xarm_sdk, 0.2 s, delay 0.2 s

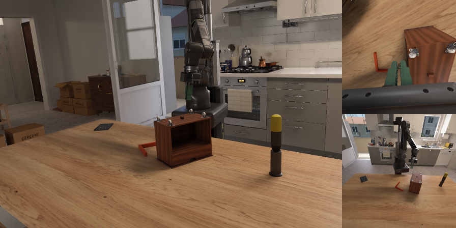R 352 71 254, 14 -11 -98, 58 82 -1, 6. Base. Camera 1608 633 503, -86 -45 -23, -45 89 -7
arm.set_servo_cartesian([352.1, 71.0, 254.2, -179.5, 10.2, 144.9])
arm.set_gripper_position(47)
base.move(0.0, 0.0, 0.0)

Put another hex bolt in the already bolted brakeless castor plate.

arm.set_servo_cartesian([364.0, 102.5, 234.3, -180.1, 13.0, 153.7])
arm.set_gripper_position(0)
base.move(0.0, 0.1, 0.0)
